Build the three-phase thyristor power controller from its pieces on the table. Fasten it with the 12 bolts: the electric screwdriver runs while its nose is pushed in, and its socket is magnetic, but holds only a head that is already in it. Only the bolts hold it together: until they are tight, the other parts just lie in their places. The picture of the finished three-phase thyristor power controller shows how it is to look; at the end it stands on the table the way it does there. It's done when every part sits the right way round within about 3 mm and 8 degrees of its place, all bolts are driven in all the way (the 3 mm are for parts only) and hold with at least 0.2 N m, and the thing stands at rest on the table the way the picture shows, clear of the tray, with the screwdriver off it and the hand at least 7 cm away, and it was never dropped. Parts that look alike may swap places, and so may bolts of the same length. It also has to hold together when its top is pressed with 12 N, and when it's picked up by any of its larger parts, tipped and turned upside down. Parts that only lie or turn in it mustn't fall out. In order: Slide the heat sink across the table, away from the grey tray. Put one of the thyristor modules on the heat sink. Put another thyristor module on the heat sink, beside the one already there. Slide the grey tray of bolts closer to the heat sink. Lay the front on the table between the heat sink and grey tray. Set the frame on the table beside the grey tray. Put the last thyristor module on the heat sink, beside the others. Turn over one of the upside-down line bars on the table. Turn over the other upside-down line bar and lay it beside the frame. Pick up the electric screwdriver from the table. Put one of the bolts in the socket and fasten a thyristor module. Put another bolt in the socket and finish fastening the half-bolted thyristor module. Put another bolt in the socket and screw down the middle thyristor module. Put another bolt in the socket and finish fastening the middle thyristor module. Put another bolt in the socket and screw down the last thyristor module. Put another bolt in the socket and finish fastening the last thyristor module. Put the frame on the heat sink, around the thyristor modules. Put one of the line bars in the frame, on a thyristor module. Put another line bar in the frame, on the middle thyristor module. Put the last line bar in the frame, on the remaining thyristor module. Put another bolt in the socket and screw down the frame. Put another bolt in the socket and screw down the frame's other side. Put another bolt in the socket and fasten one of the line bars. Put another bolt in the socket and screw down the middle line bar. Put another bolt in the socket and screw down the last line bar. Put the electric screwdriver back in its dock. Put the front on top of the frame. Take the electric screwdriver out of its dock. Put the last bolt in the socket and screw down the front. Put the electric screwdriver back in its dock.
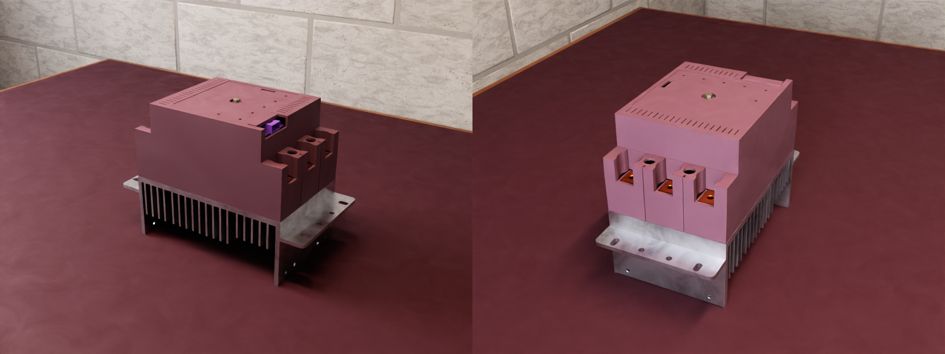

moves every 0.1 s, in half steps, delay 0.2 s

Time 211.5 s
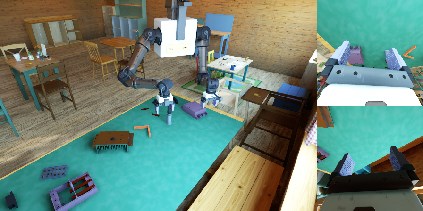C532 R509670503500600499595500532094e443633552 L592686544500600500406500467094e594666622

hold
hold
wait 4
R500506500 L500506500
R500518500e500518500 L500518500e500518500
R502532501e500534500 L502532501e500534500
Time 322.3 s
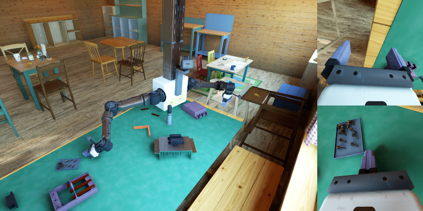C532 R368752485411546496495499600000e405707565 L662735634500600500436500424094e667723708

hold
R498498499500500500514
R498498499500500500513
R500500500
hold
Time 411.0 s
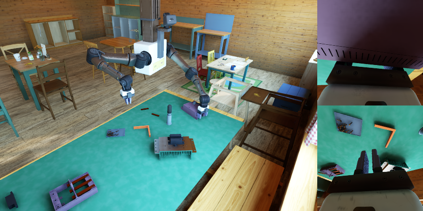C532 R441689559501600500586500551013e377609597 L601754608501600499583500556071e580677681

L498462506483500489500e554488557
L495444509477500484500
L493434512471500481500
L489434517471502481500
L486436520473502483500
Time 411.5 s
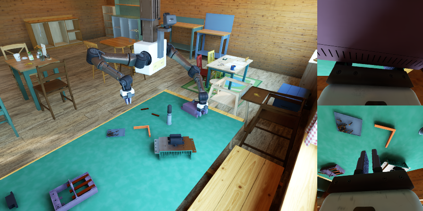C532 R441689559501600500586499551013e377609597 L601747609509599488583499556071e590675691

L482436522471500481500
L480438525471500481500
L477442528473500483500
L477444531474500481500
L478448533471500481500
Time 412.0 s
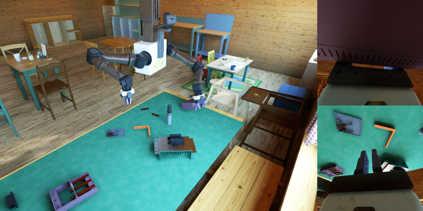C532 R441689559501600500586499551013e377609597 L597730614526589462583500556071e600672710

L477450538471500481500
L472454540473500480500
L470458543473500480500
L469464544473502483500
L469468547473502483500
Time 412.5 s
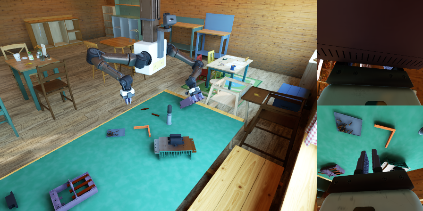C532 R441689559501600500586499551013e377609597 L592717622539572442583500556071e603674726

L468470548474500481500
L468472551474498481500
L469476550476500482500
L474470541479500485500
L481458529485500490500
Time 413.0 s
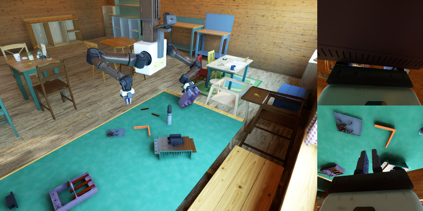C532 R441689559501600500586499551013e377609597 L583706635551543425583500556071e600680741

L492450516
L499452504497500497500
L500464500
hold
hold
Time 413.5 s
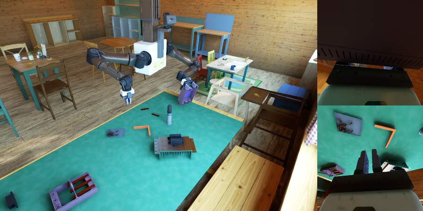C532 R441689559501600500586499551013e377609597 L578696642554530421583500556071e599681747

hold
hold
L500498500502500501500
hold
hold
hold
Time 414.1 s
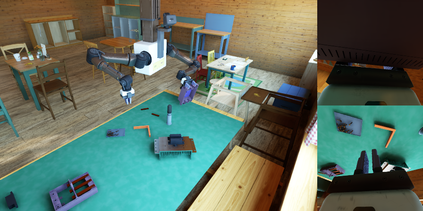C532 R441689559501600500586500551013e377609597 L578694642554529421583500556071e599680746

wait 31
R513498503504498498540 L503496500499498504500
R538492508509496495540 L507490498495494509500
R567488514518492491540 L511486499489488514500
R590486520525490489540 L514486502482482519500
R603490526530488486540e541540422 L513488503478480523500
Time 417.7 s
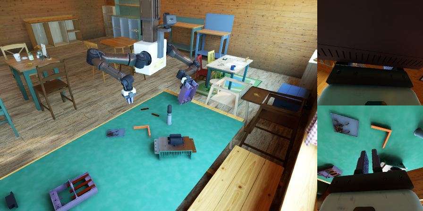C532 R446688560503600504585495552013e378610595 L579692642555530422581505559071e599680746

R606494528530488483540 L513492503477478525500e484524500
R606498528531488481540e552544421 L515496504476478522500
R606500526531488481536 L513498506476480522500
R606506526529488480500 L512504507476480522500
R605508527529490480500 L513502506475480521500
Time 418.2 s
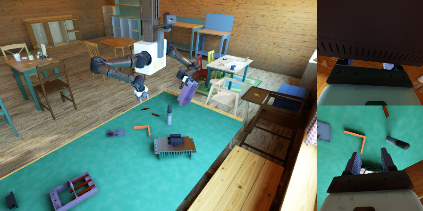C532 R470686566513595528578472557053e389619575 L582690642563526427567531568071e596686746

R603510526529490480500 L513506506474480522500
R602514525528490479500 L513510506472482521500
R600518523528490479500 L513514506472482521500
R603520523528492479500 L513516506473482520500
R603522523526492478500 L512518505472482518500
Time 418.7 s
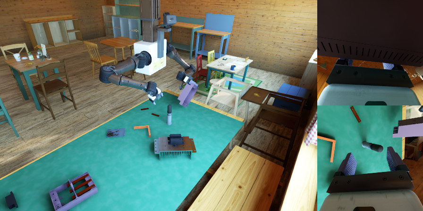C532 R498688573525580554565445553080e408629557 L586692644571522433546558567071e589693748

R603524523526492478500 L513520506471482520500
R602526525526494478500 L513522506471482520500e473526504
R604528522526494478500 L513524506469482519500
R603530520525494476500 L513526506468482517500
R600532521525496476500e594556493 L513528506468484517500
